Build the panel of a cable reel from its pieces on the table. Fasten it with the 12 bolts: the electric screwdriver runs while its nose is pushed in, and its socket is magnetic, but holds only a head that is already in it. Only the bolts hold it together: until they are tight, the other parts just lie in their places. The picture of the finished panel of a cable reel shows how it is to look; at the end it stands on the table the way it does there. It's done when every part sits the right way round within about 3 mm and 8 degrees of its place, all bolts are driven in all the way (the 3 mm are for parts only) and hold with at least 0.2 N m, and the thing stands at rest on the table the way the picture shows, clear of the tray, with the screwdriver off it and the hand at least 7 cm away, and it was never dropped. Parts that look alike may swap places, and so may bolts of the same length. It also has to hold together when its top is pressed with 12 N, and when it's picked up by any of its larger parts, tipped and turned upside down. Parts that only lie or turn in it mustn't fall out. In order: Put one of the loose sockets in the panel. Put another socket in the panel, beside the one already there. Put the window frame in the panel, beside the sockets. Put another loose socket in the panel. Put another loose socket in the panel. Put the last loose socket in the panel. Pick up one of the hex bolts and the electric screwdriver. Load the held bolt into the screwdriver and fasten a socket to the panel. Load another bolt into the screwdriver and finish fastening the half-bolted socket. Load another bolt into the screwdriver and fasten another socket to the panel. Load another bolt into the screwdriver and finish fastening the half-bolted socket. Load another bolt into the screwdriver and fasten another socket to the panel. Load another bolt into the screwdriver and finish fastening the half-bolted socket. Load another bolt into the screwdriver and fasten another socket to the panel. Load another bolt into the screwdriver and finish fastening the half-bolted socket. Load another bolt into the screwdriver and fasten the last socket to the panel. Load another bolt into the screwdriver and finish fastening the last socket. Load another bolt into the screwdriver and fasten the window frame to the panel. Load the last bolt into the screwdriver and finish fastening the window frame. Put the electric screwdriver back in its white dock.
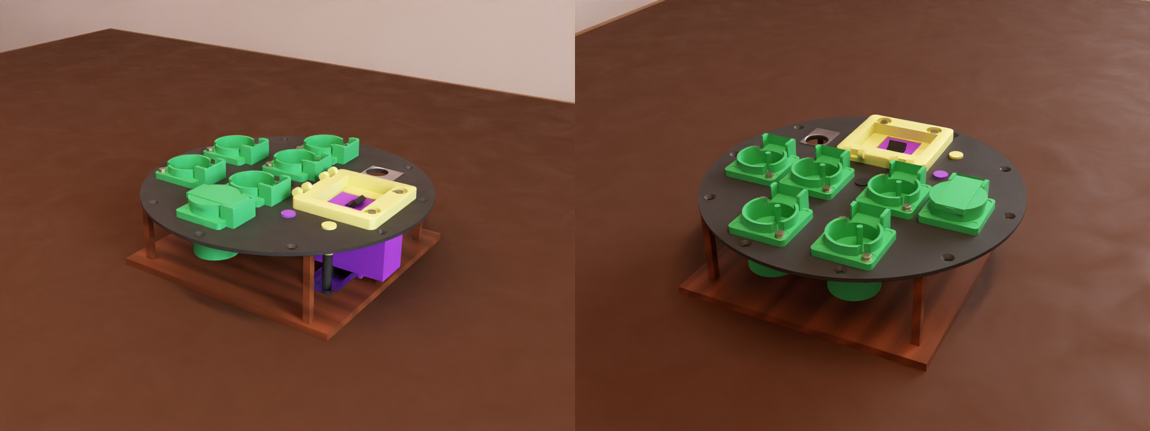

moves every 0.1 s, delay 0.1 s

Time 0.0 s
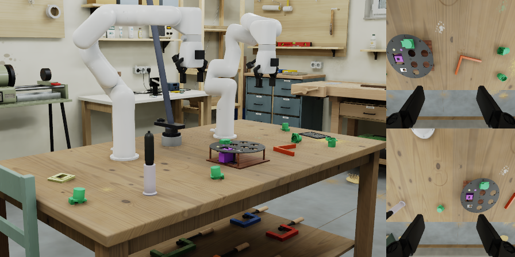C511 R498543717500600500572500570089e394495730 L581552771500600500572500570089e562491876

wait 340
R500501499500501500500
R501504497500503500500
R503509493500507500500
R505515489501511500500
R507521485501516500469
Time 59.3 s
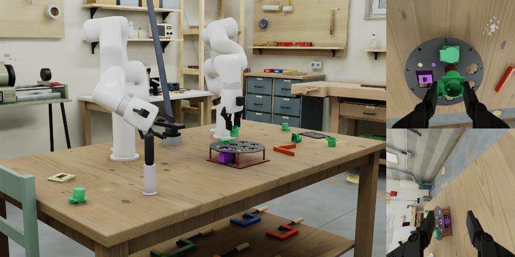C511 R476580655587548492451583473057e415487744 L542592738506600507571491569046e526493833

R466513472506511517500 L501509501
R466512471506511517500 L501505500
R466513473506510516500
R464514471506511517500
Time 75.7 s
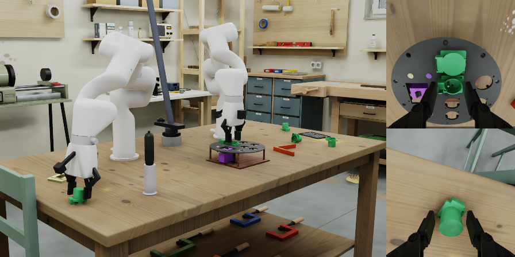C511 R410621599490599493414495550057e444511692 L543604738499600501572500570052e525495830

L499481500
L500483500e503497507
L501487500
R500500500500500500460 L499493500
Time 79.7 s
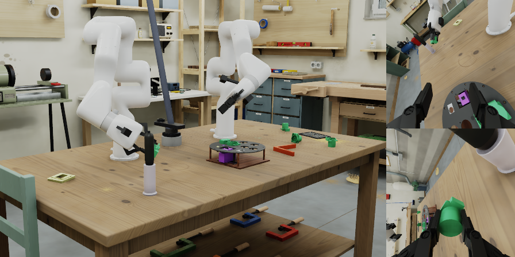C511 R464595655588547492452584472034e423488731 L532569728434551444467547582066e549487850

R532489537494486480500 L497493497498493508500e509501506
R534490537493486480500 L498495499498496505500
R534490537493486480500 L500497500499498503500
R532489536494486480500
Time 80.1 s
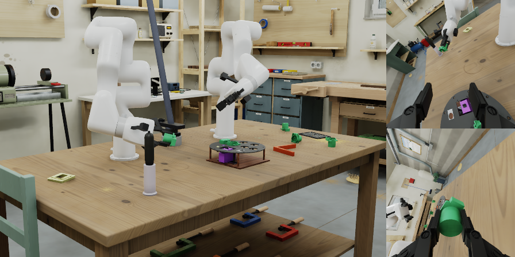C511 R478590670598521507484589457034e425489726 L531567727435542437455545577066e553488853

R532489537494486480500
R531490538494486480500
R531490536494487481500
R532489536493486481500
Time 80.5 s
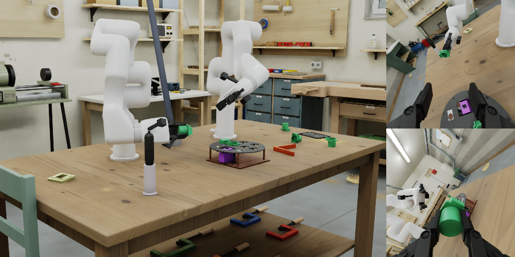C511 R492585686597495525518583448034e430492716 L531566727435542437455545577066e553488853

R532489536493486480500
R531490536493486480500
R530490535494487481500
R528490533494488482500
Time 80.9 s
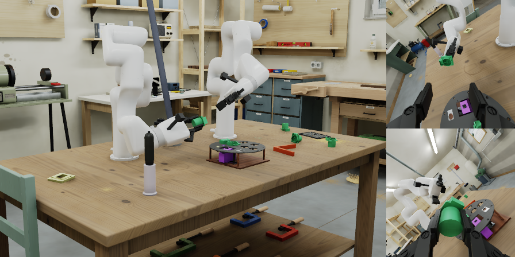C511 R505581701584472546551567447034e439498706 L531566727435542437455545577066e553488853

R525492530494489484500
R521493525495490486500e521512494
R514495517497493491500
R510496513498495494500
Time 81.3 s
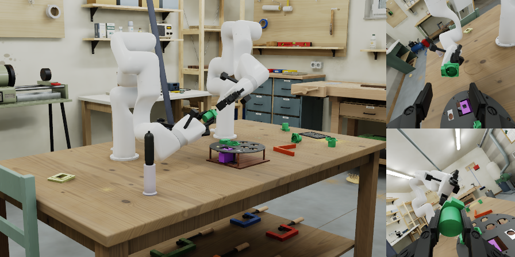C511 R515577713568460561572549451034e447504701 L531566727435542437455545577066e553488853

R505498505499498497500
hold
R500500500
R500500500
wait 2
